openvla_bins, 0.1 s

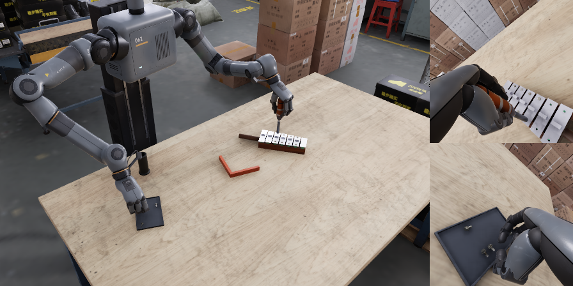R -278 241 1310, -2 79 61, 59 50 -63, 3, tips 17 33 107, 25 60 109, 6 44 75, -13 40 67. L 287 -134 1589, 1 79 61, -75 -39 53, 21, tips 17 -25 123, 25 -63 124, 6 -63 124, -14 -43 56. Base. Camera 991, -1 -81 -59

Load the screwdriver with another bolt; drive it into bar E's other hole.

128 128 128 128 128 128 7 128 128 128 128 128 128 128 128 128 128 128 128 128 129 128 128 128 128 18 128 128 128 128 128 128 128 128 128 128 128 128 128 128 128
